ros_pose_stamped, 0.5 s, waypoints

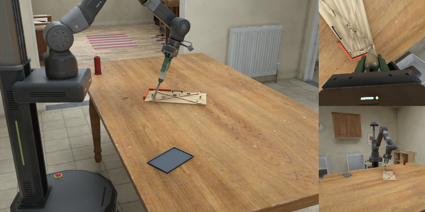R 534 119 926, -35 -13 -93, -30 -92 25, 35. Base. Camera 452 -1508 1420, 3 92 -39, 100 -3 0
pose: {position: {x: 0.5339, y: 0.1188, z: 0.9259}, orientation: {x: 0.966, y: -0.174, z: -0.163, w: 0.099}}
gripper: {position: 0.0346}
base: {forward: 0.0000, left: 0.0000, turn_left: 0.000}

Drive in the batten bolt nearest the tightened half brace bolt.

pose: {position: {x: 0.5211, y: 0.1203, z: 0.9443}, orientation: {x: 0.973, y: -0.175, z: -0.125, w: 0.079}}
gripper: {position: 0.0014}
base: {forward: -0.0001, left: -0.0001, turn_left: 0.000}
